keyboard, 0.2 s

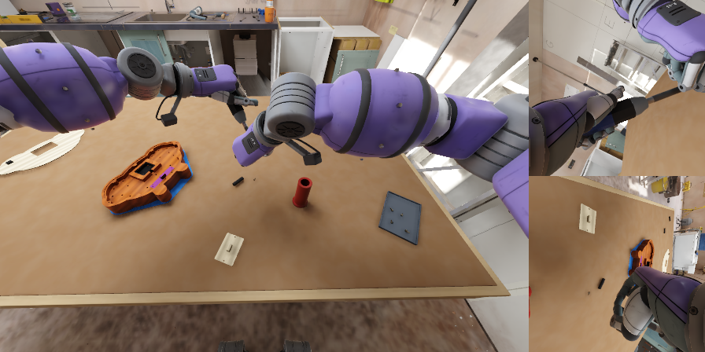R -12 324 348, 17 69 70, -88 42 -20, 0, tips 17 39 106, 20 51 108, 7 45 63, -10 43 56. L -70 245 467, 32 77 56, -88 45 -12, 0, tips 65 -96 78, 21 -36 81, 4 -33 73, -11 -27 53. Base. Head 0 50. Camera 1250, 0 77 64, 100 0 0

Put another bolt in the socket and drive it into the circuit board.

R> thumb 0 -3 3 index 0 3 2
